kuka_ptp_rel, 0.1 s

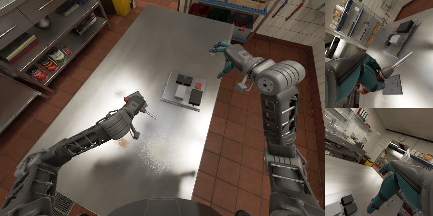R joints 25 42 -6 125 44 -68 15, 569 -242 1104, 47 17 -87, 82 29 50, 96, tips 15 -12 123, 23 106 124, 7 106 125, -10 40 66. L joints 29 46 -50 139 14 -83 26, 442 126 935, 32 23 -92, -81 57 -14, 29, tips 16 -26 124, 23 -69 125, 6 -69 125, -10 -43 56. Torso joints 327. Base. Head -1 68. Camera 217 -1 1466, 38 -1 -93, -2 -100 0

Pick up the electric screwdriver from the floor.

L: PTP_REL {A1 -0.25, A2 0.18, A3 -1.63, A4 0.75, A5 -3.00, A6 0.80, A7 -0.87}
L: GRIP(14.0)
